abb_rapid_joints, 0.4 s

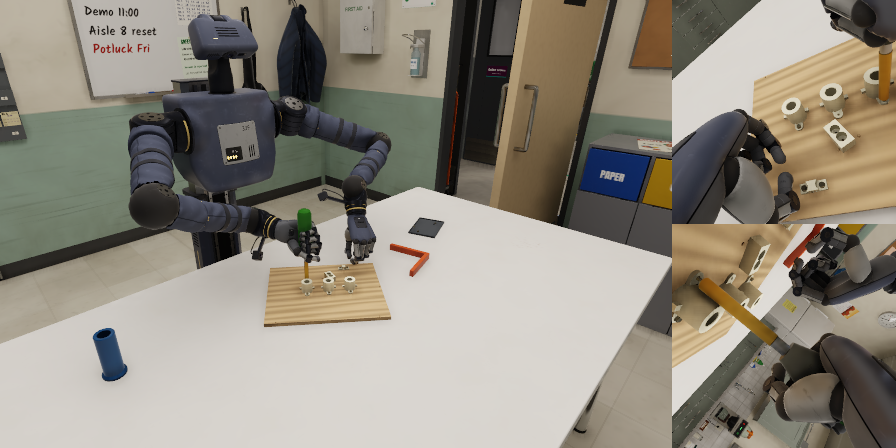R joints 77 25 -124 124 -28 -84 20, 495 -34 137, 97 -25 -9, 23 96 -15, 0, tips 36 62 103, 20 35 72, 5 33 72, -9 28 69, -21 28 68. L joints 56 55 -83 119 39 -48 55, 460 129 41, -7 -16 -99, -91 41 0, 3, tips 18 -34 106, 18 -60 108, 6 -44 74, -9 -40 66, -21 -39 60. Torso joints 661. Camera 1186 -616 624, -66 63 -41, 69 73 0
T_ROB_R: MoveAbsJ [76.6,25.4,-124.2,124.1,-28.2,-83.8,19.6], vmax, fine, tool0;
T_ROB_R: g_MoveTo 0.0;
T_ROB_R: Set_thumb [35.9,62.3,103.1];
T_ROB_R: Set_index [19.5,34.5,72.4];
T_ROB_R: Set_middle [5.4,32.6,72.2];
T_ROB_R: Set_ring [-8.7,28.3,68.9];
T_ROB_R: Set_little [-21.1,27.7,67.6];
T_ROB_L: MoveAbsJ [56.0,55.3,-83.5,119.4,39.5,-48.4,54.8], vmax, fine, tool0;
T_ROB_L: g_MoveTo 3.2;
T_ROB_L: Set_thumb [17.5,-33.7,105.9];
T_ROB_L: Set_index [18.3,-59.9,107.7];
T_ROB_L: Set_middle [6.2,-44.0,73.8];
T_ROB_L: Set_ring [-9.5,-40.1,66.0];
T_ROB_L: Set_little [-21.2,-38.7,59.7];
Set_torso [660.9];

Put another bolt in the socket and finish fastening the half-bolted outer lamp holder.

T_ROB_R: MoveAbsJ [76.1,25.5,-124.4,123.4,-28.5,-83.2,20.0], vmax, fine, tool0;
T_ROB_R: Set_thumb [34.4,65.7,102.0];
T_ROB_R: Set_index [20.7,45.5,55.4];
T_ROB_R: Set_middle [5.4,42.6,57.3];
T_ROB_R: Set_ring [-10.5,42.4,50.9];
T_ROB_R: Set_little [-22.3,40.6,45.5];
T_ROB_L: MoveAbsJ [56.0,55.2,-83.5,119.3,39.5,-48.4,54.8], vmax, fine, tool0;
T_ROB_L: g_MoveTo 2.9;
T_ROB_L: Set_thumb [17.9,-33.7,105.8];
T_ROB_L: Set_index [18.4,-59.1,107.7];
T_ROB_L: Set_middle [5.7,-44.4,73.2];
T_ROB_L: Set_ring [-9.5,-40.2,66.0];
T_ROB_L: Set_little [-21.1,-38.7,59.7];
